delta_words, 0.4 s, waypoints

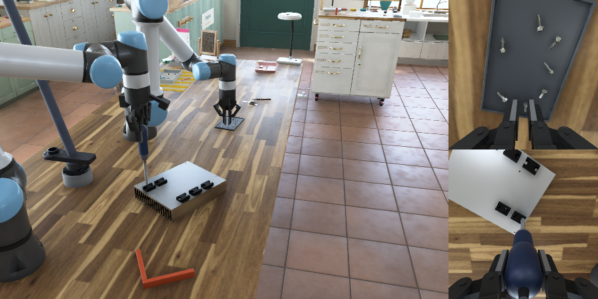R -253 522 1133, 0 100 -2, -22 -2 -97, 34. L 14 740 1746, 0 100 -5, 99 -1 -15, 10. Camera 781, 0 46 89, 100 0 0

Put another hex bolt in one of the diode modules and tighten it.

R right 1 up 1 tipleft 1 close 10 L right 2 down 10 away 2 tipaway 0
